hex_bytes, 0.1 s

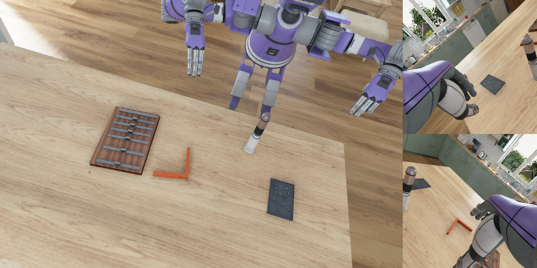R 60 610 746, 1 98 -17, 8 -17 -98, 96, tips 15 -12 123, 21 106 124, 4 106 125, -12 106 122. L 617 609 591, -10 98 -14, 57 17 80, 15, tips 15 -32 125, 24 -62 126, 7 -62 125, -10 -40 66. Base. Camera 902, 11 81 58, 99 -13 0

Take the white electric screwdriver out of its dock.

83E8318078127A57BC009800800800800800800800800800800800800800800800800800800D7B800800800800800800800800800800800800800800800
